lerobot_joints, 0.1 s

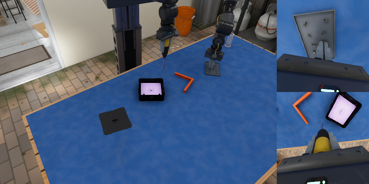R joints 98 -11 -110 91 -68 7 -7, 436 65 248, 0 0 -100, 34 -94 0, 36. L joints 72 51 -124 89 -41 -11 -106, 425 437 15, 1 0 -100, -80 -61 -1, 2. Torso joints 850. Base. Camera 1324 -397 873, -68 23 -70, 33 94 -2
{"right_j1.pos": 97.7, "right_j2.pos": -11.3, "right_j3.pos": -109.7, "right_j4.pos": 91.1, "right_j5.pos": -68.4, "right_j6.pos": 7.2, "right_j7.pos": -7.5, "right_grip.pos": 33, "left_j1.pos": 71.6, "left_j2.pos": 51.1, "left_j3.pos": -124.0, "left_j4.pos": 88.6, "left_j5.pos": -41.2, "left_j6.pos": -10.8, "left_j7.pos": -106.4, "left_grip.pos": 2, "t1.pos": 849.6, "forward.pos": 0.0, "left.pos": 0.0, "turn_left.pos": 0.0}

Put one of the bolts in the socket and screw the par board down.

{"right_j1.pos": 97.8, "right_j2.pos": -11.3, "right_j3.pos": -109.6, "right_j4.pos": 91.3, "right_j5.pos": -68.5, "right_j6.pos": 7.3, "right_j7.pos": -7.3, "right_grip.pos": 0, "left_j1.pos": 72.1, "left_j2.pos": 51.8, "left_j3.pos": -123.9, "left_j4.pos": 89.6, "left_j5.pos": -41.4, "left_j6.pos": -11.0, "left_j7.pos": -106.3, "left_grip.pos": 0, "t1.pos": 849.8, "forward.pos": 0.2, "left.pos": 0.0, "turn_left.pos": 0.0}
